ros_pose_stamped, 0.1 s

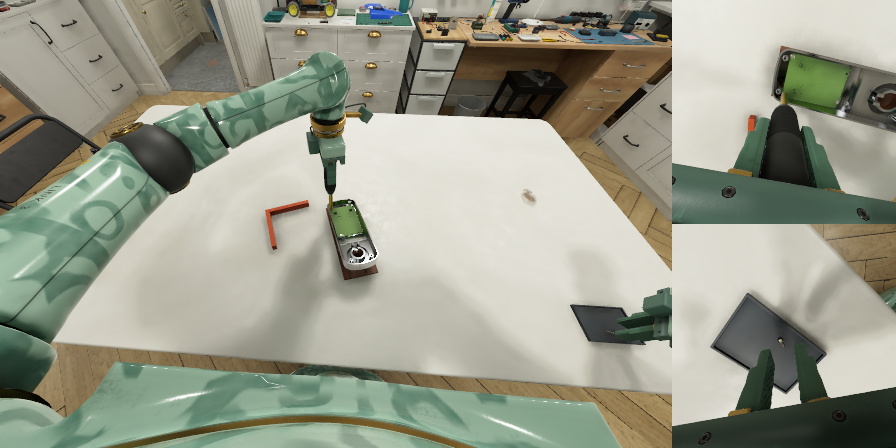R 285 -591 805, -1 0 -100, -79 61 1, 22. L 572 50 924, 0 0 -100, -96 -28 0, 30. Base. Camera 158 5 1310, 57 4 -82, 7 -100 0
right_pose: {position: {x: 0.2849, y: -0.5905, z: 0.8049}, orientation: {x: 0.439, y: -0.899, z: -0.003, w: 0.001}}
right_gripper: {position: 0.0219}
left_pose: {position: {x: 0.5716, y: 0.0496, z: 0.9240}, orientation: {x: -0.801, y: 0.599, z: -0.001, w: 0.001}}
left_gripper: {position: 0.0305}
base: {forward: 0.0000, left: 0.0000, turn_left: 0.000}

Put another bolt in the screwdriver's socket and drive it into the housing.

right_pose: {position: {x: 0.2853, y: -0.5906, z: 0.8050}, orientation: {x: 0.439, y: -0.899, z: -0.003, w: 0.002}}
left_pose: {position: {x: 0.5715, y: 0.0491, z: 0.9200}, orientation: {x: -0.801, y: 0.598, z: -0.002, w: 0.002}}
left_gripper: {position: 0.0147}
base: {forward: 0.0000, left: -0.0001, turn_left: 0.000}
